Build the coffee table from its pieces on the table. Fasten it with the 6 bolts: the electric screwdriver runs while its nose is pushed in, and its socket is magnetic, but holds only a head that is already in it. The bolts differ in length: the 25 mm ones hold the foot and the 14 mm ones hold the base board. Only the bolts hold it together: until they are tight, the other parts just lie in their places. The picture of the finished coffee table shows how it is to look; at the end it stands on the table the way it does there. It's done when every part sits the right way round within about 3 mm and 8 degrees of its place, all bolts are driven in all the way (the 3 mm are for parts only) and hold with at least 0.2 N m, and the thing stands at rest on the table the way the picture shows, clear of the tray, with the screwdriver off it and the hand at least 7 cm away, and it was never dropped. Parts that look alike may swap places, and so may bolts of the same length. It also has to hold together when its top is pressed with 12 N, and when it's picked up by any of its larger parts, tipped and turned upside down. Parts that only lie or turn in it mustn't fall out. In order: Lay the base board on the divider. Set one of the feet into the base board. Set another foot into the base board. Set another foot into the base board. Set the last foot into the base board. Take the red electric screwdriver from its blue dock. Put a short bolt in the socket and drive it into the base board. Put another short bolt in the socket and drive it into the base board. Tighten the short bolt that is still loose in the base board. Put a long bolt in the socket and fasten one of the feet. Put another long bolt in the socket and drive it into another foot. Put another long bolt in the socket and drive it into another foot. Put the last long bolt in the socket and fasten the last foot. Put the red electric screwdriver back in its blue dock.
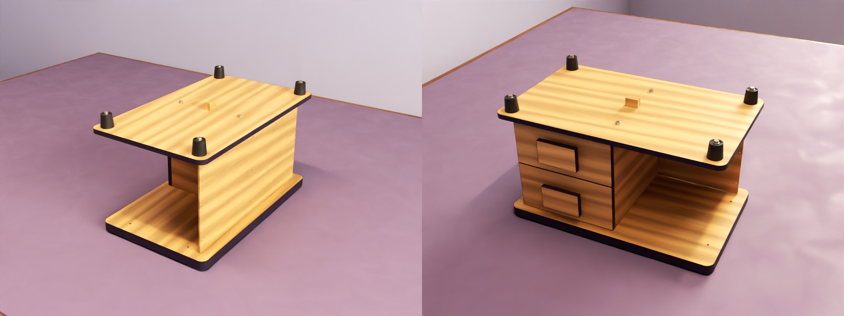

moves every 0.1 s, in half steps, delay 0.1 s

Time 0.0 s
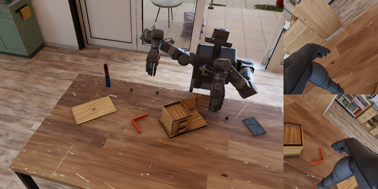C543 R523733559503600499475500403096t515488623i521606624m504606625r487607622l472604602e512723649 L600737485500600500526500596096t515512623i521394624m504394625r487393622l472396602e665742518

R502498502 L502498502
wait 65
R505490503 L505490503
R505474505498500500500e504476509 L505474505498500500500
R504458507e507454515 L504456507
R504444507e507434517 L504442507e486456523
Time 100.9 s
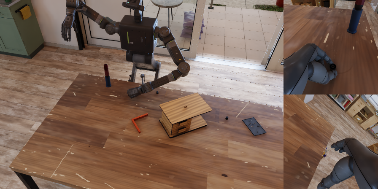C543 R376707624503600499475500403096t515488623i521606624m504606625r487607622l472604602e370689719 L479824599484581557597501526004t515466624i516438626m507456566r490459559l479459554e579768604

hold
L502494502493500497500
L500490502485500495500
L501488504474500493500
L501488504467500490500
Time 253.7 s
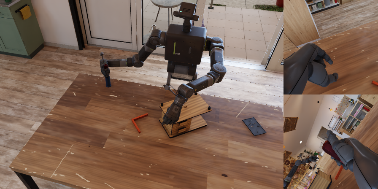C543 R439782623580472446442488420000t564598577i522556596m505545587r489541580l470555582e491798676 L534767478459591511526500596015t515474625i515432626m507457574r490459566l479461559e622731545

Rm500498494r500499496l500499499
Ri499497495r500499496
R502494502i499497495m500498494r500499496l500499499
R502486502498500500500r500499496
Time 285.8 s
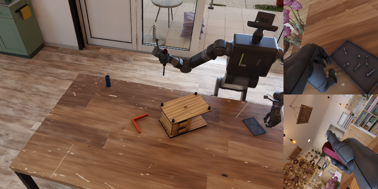C543 R552724585579468448441485420000t564597578i521540586m505532574r490530569l471542575e591787642 L717821514472596502509501600004t518467606i518439608m507457574r491460566l479461560e811766546

L460518502500492500500e456544482
L462522502500492500500
L473522499500494500500
L485520499
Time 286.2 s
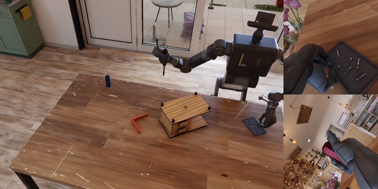C543 R552724585579468448441485420000t564597578i521540586m505532574r490530569l471542575e591787642 L710825515472596500504501600004t518467606i518439608m507457574r491460566l479461560e803774544

L496516499500498500500
L502510498
hold
L502500498
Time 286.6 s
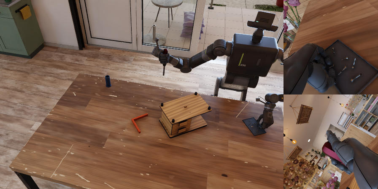C543 R552724585579468448441485420000t564597578i521540586m505532574r490530569l471542575e591787642 L709828515472596500502501600004t518467606i518439608m507457574r491460566l479461560e802776544

hold
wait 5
L502504498
L502506498
L500508500
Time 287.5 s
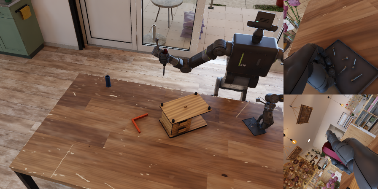C543 R552724585579468448441485420000t564597578i521540586m505532574r490530569l471542575e591787642 L709829515472596500502501600004t518467606i518439608m507457574r491460566l479461560e802776544

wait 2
L502508498
hold
L502506500t500499501
Lt501494498i501505498m500500499r499500499l500500499
Lt501489495i502511495m500500497r500500497l500500497
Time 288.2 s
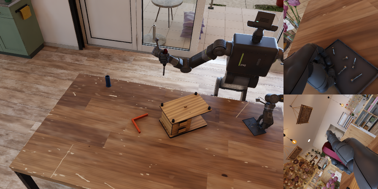C543 R552724585579468448441485420000t564597578i521540586m505532574r490530569l471542575e591787642 L709829515472596500502501600000t518464605i519442606m507457574r490460566l479461559e802776545

L502506498t501485493i502514493l501500497
Lm500500497r500500497
Lt500493498i501505499m500500497r500500497l501499497
L502506498t499497499i500502500m500500497
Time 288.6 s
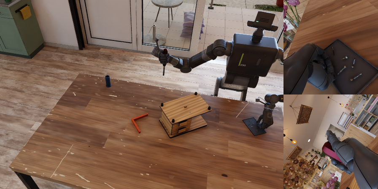C543 R552724585579468448441485420000t564597578i521540586m505532574r490530569l471542575e591787642 L709829515472596500502501600000t519459604i520448604m507457569r490460562l479460555e802776545

Lt499498500i500502501m500500497r500500497l500500498
Lt500496499i500503500m500500497r500500497l500500498
L502508500r499499498
Lt500497499i500502500m500499499l500499499
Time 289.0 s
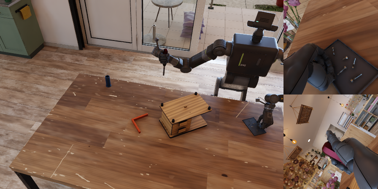C543 R552724585579468448441485420000t564597578i521540586m505532574r490530569l471542575e591787642 L708829515472596499502501600000t518459604i520448605m507457566r490460559l479460553e802776545

L502506500t500497500i500501501m500499500r500499501l500499501
Lt500499500i500500501m500500502l500500502
L502508500r500500502
Li500500501m499500503r500500502l500501502
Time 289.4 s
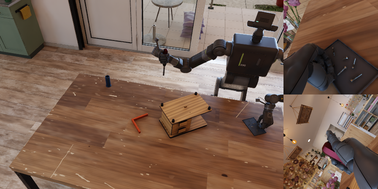C543 R552724585579468448441485420000t564597578i521540586m505532574r490530569l471542575e591787642 L709829515472596499502501600000t518459605i520448605m507456568r490459560l479460555e802776545

Lt500498499i500501501
L502506500t500497499m500500501
Li500502501l501500500
Lt500496498i500502500m500500499r500500499
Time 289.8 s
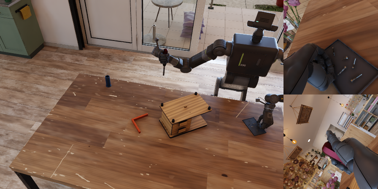C543 R552724585579468448441485420000t564597578i521540586m505532574r490530569l471542575e591787642 L709829515472596500502501600000t518459605i520448605m506456569r490459562l478460556e802776545

Lt500495498i500503500l500499499
Lm500500499
Lt500494497i500504499m500500499r500500499e476604633
Lt501493497i501505499l500500499
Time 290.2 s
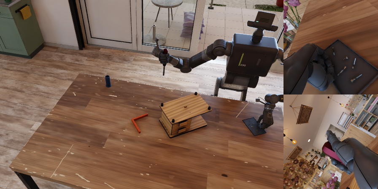C543 R552724585579468448441485420000t564597578i521540586m505532574r490530569l471542575e591787642 L707829515472596500504501600000t518459605i519448606m506456568r490459561l478459555e801780549

Lt501493496i501506497m500500499r499499499
Lt500495498i500503499
Lt500496498
Lt500499499i500500501m500500501r500501501l501500501
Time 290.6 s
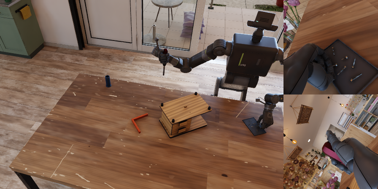C543 R552724585579468448441485420000t564597578i521540586m505532574r490530569l471542575e591787642 L709829515472596500502501600000t518459605i519448606m506456567r490458560l478460554e799789561

Lt499504501i499496502m500499503r500500502l501502503
Lt500507502i499492502m500499504r500501506
Lt500507502i499492502m500499504l500500502
Lt500507502i499493502r500501503l500500502
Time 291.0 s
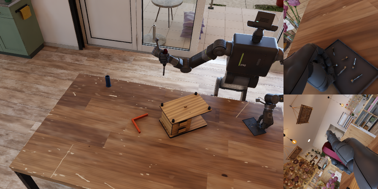C543 R552724585579468448441485420000t564597578i521540586m505532574r490530569l471542575e591787642 L709829515472596500502501600000t518463605i519442607m507455571r490459565l479461557e799789561

Lt499506502i499495502m500500502r500500501
L502500502t498506502l500500502
L506492501m500501501
L518482500t499502500i500499500m500501501
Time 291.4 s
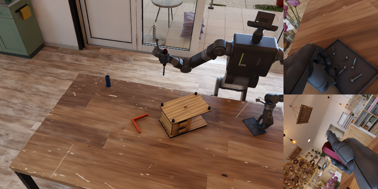C543 R552724585579468448441485420000t564597578i521540586m505532574r490530569l471542575e591787642 L709828515472596500502501600007t517469607i518438608m507456573r490459566l478461559e799789561

L531472500t501494497i501506497m500501499r500500499l501500499
L541468500t502487494i502512494m500500497r500500497l501500497
L540468498t502484492i503514492m500500497
L532476498t501489495i502509495m500500497r500500497l501500497
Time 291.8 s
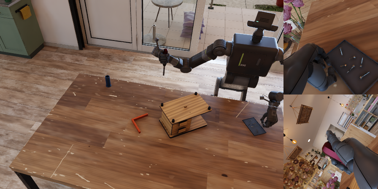C543 R552724585579468448441485420000t564597578i521540586m505532574r490530569l471542575e591787642 L716822515472596500502501600000t519459603i520447603m507456571r490459563l479461557e807782561

L520484498t499507503i499492505m500500503r500500502l500500502
L510492498i497492505r500500502l500500502
Lt499507503i498493504
Lr500500502l500500502
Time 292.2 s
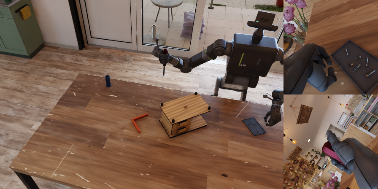C543 R552724585579468448441485420000t564597578i521540586m505532574r490530569l471542575e591787642 L719820515472596500502501600002t518465605i519440608m507456574r490460565l479461558e809779561

Lt500501501i499500500
hold
hold
L502500498
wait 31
L502498498
L502492498
L503490495
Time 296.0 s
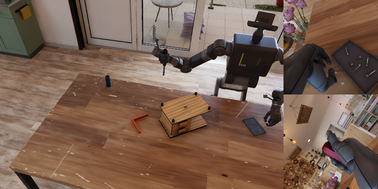C543 R552724585579468448441485420000t564597578i521540586m505532574r490530569l471542575e591787642 L719819515472596500502501600003t517466606i518440608m507456574r490460566l478461560e809779561

hold
L502498498
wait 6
Lt500501501i500499501
Lt500506507i498492509
Lt500517516i496476517
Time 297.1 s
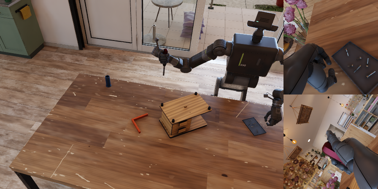C543 R552724585579468448441485420000t564597578i521540586m505532574r490530569l471542575e591787642 L719818515472596500502501600006t517468608i518438611m507456574r490460566l478461560e809779561

Lt501536516i496462514
Lt501537509i500466505
Lt499524502i501482499
Lt497512499i501492498
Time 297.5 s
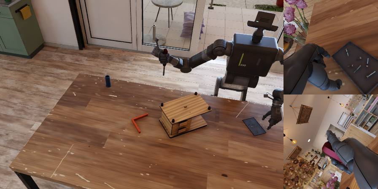C543 R552724585579468448441485420000t564597578i521540586m505532574r490530569l471542575e591787642 L719818515472596500502501600064t518507624i515398624m507456574r490460566l478461560e809779561

Lt497506499
hold
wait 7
L500498498t500497501i500510502
L495492497501502496500t500491501i500516502
